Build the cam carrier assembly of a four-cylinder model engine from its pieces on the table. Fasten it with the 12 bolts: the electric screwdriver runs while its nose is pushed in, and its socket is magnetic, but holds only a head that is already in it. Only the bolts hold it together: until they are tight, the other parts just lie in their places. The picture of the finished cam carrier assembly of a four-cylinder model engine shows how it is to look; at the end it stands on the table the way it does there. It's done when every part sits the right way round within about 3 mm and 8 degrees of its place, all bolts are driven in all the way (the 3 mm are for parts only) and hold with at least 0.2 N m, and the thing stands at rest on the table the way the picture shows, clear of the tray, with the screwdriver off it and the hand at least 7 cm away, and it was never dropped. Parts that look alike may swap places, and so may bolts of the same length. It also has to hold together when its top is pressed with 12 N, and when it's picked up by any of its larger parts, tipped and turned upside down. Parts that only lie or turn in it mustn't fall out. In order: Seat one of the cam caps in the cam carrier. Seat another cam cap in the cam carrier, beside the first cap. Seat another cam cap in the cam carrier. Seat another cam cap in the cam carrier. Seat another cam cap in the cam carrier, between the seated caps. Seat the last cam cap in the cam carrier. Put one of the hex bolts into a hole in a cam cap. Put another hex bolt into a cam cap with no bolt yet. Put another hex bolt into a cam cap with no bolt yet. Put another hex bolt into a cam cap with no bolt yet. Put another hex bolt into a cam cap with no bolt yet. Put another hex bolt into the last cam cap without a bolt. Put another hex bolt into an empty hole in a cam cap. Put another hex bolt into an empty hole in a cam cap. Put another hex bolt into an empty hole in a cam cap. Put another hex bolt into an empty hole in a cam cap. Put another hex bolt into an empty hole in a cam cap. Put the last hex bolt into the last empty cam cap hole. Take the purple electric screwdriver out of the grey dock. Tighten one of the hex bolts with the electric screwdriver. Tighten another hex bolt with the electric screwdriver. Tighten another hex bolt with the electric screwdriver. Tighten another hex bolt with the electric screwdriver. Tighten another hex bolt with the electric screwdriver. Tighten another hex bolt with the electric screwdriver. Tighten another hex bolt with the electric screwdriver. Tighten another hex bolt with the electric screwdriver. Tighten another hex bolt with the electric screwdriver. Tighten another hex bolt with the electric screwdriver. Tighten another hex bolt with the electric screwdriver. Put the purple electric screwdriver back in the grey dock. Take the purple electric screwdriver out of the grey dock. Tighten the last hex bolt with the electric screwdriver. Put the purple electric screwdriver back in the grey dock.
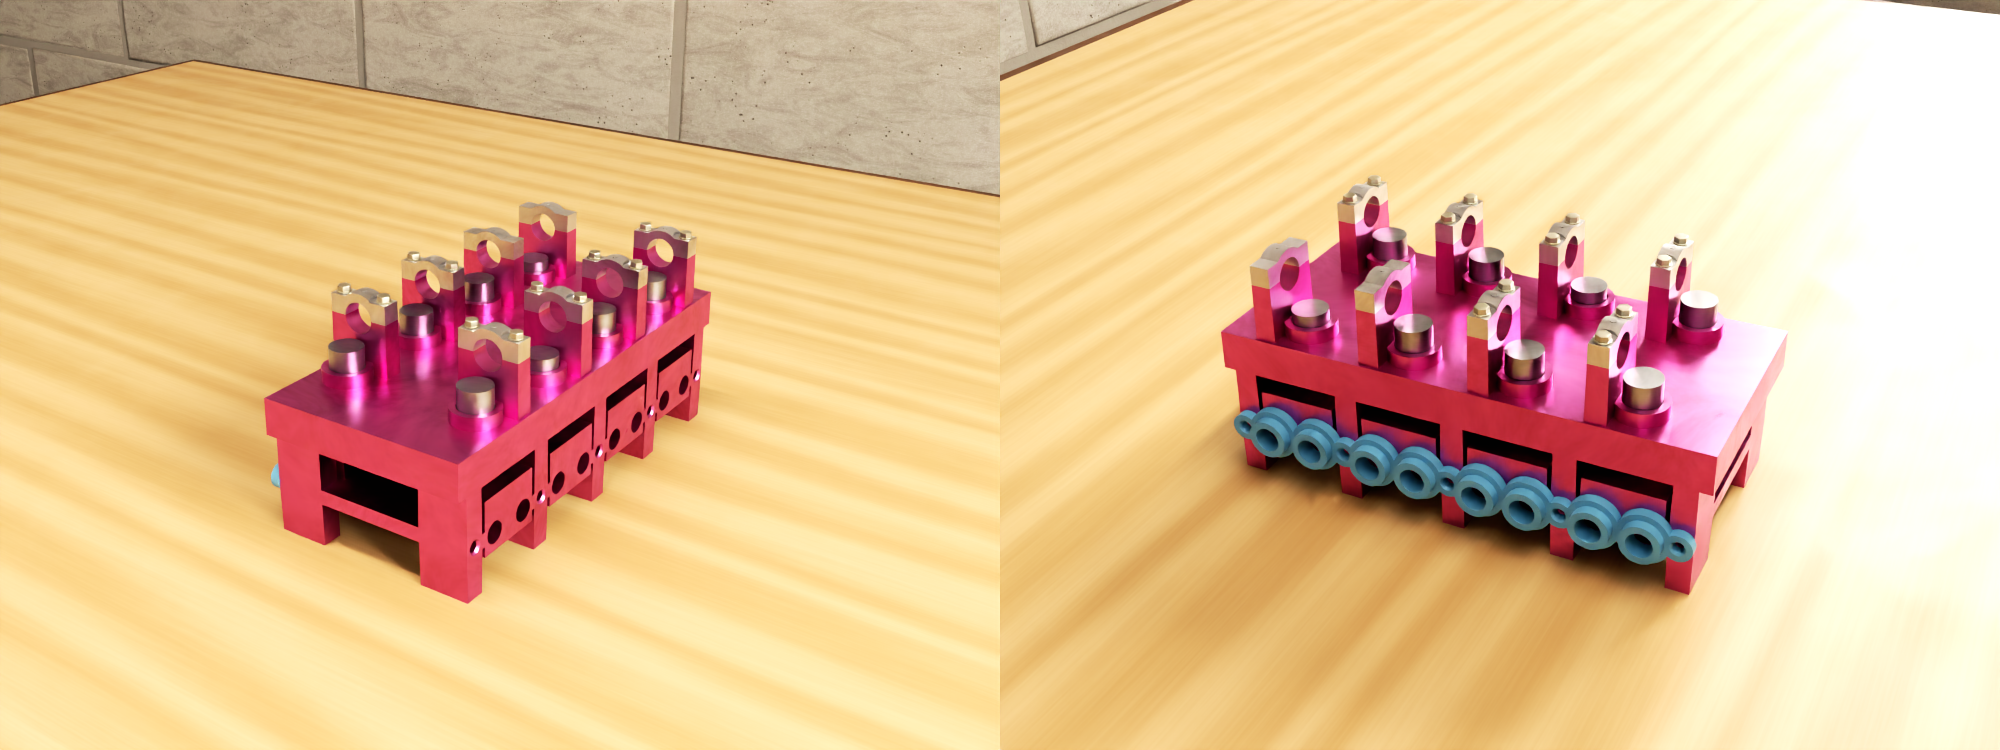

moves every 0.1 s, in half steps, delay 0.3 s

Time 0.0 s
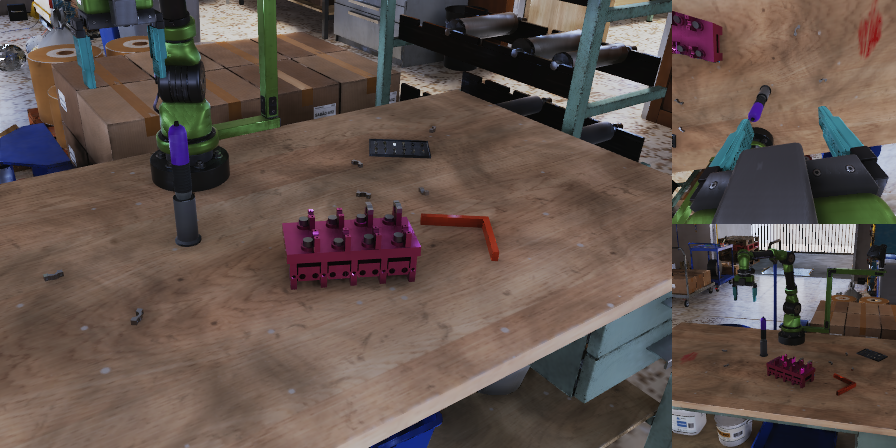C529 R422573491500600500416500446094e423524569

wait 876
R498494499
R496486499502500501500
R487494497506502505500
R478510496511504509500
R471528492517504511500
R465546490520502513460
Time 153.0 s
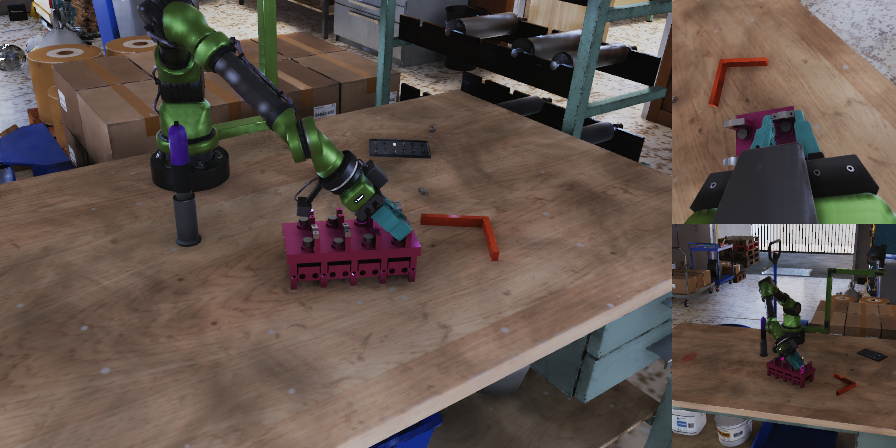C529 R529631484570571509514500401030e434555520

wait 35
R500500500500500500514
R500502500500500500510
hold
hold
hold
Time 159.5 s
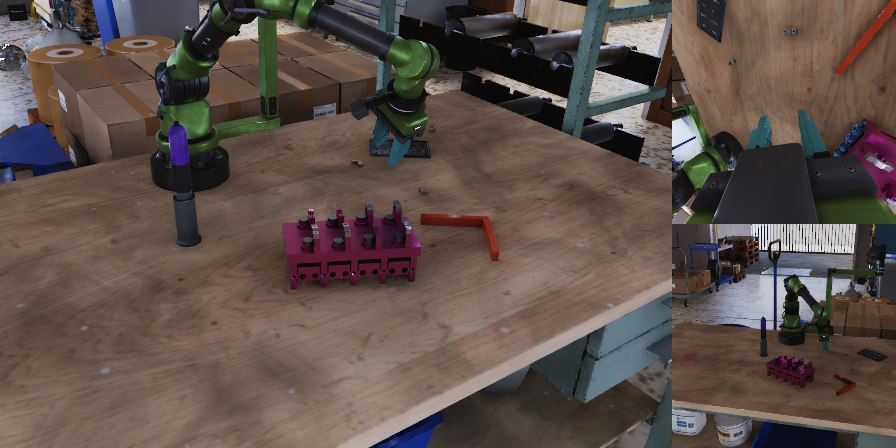C529 R525621542479589540557544430040e467550543

R485524587468482525500
R485524587466484521500
R484528586462486519500
R482532585461488515500
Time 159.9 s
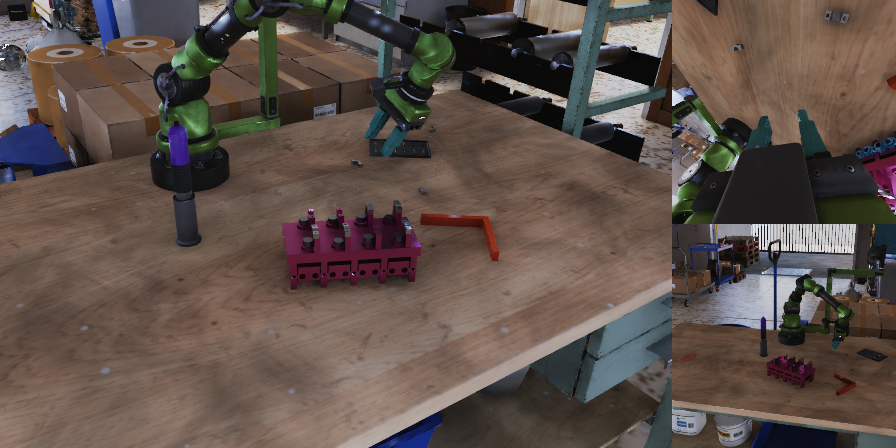C529 R522627562454588516556542429040e476550557

R483534583459490511500
R484538579458490505500
R486542573459490501500e531536565
R488540557464492497500e528542542
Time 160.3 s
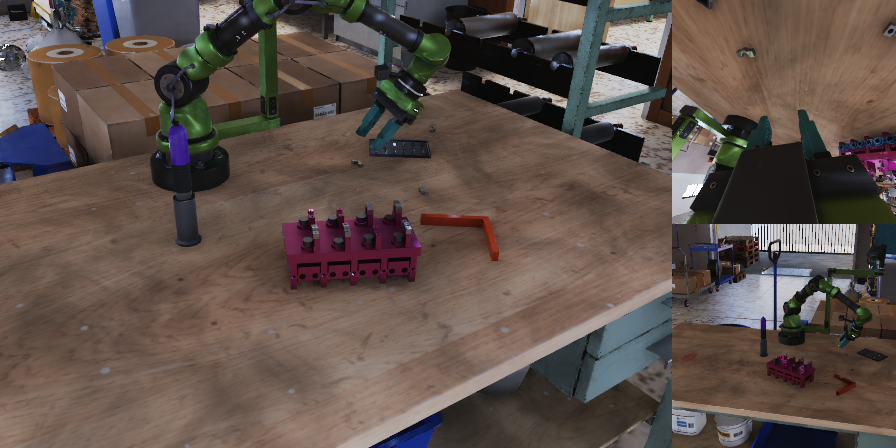C529 R518633580443581486559528424040e484554573

R492536542471494495500e526540525
R495530526482498496500e520534510
R495526516493500499500e515528497
R497520508
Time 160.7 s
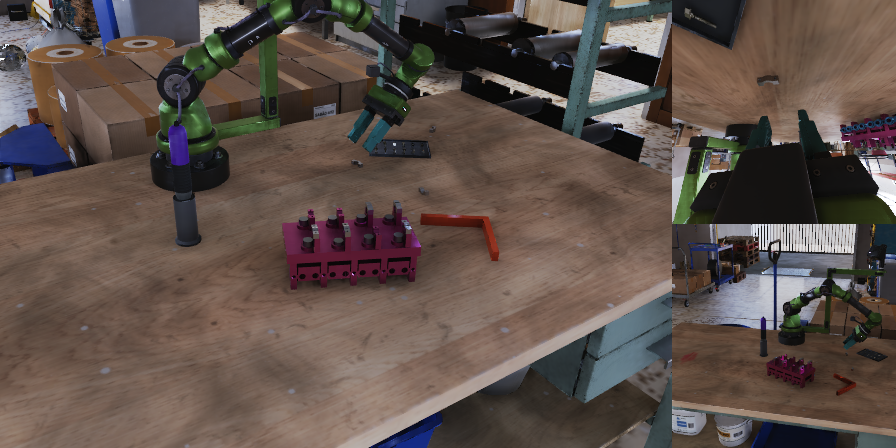C529 R516641594445573459564506423040e490562584

R500514503e507516491
R502508501
hold
hold
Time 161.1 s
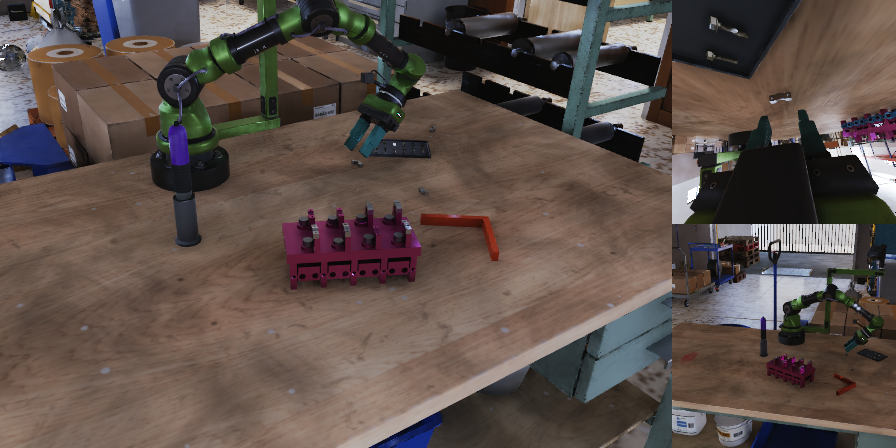C529 R515647597445571455564501424040e493567583

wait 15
R500504500
R500510500498500499500
R500516500
R500516500
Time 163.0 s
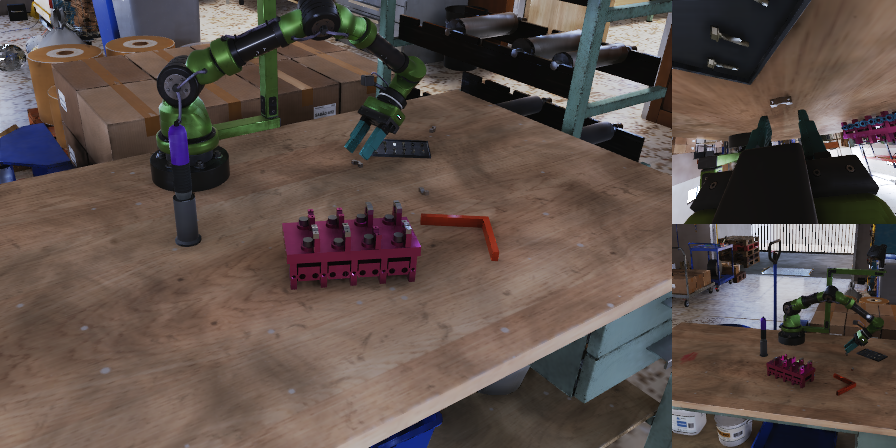C529 R515647598445571455564501423040e493567583

R502514501
R502512501
R500508500
R500506500
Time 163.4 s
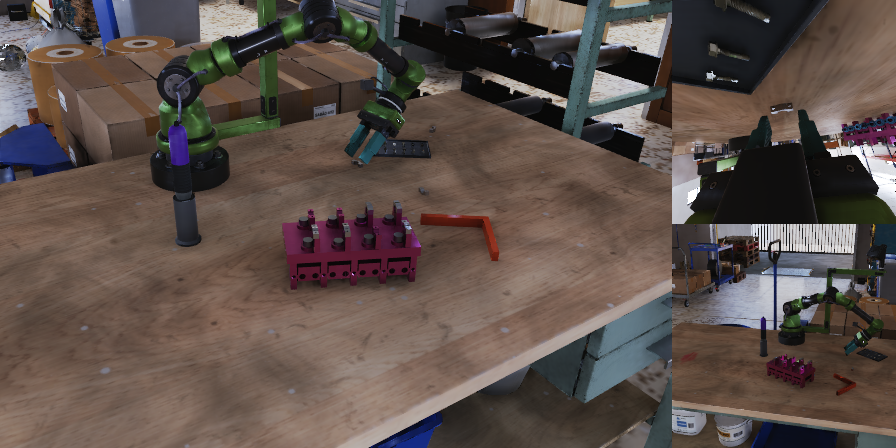C529 R515650598446571455564500423040e494569583

hold
R500502500
hold
R500502500
